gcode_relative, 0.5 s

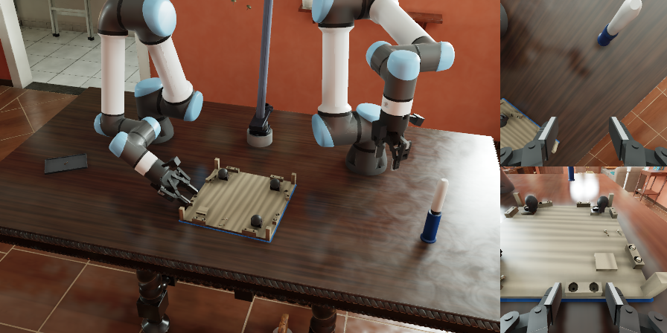R 450 -135 34, 7 83 -55, 100 -7 1, 55. L 469 469 296, -1 0 -100, 77 64 -1, 63. Camera 1724 401 1075, -80 -20 -56, -25 97 1

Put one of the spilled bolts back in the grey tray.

T1 G91 G1 X0.0 Y0.0 Z6.8 A-0.3 B0.2 C0.0 S55.7
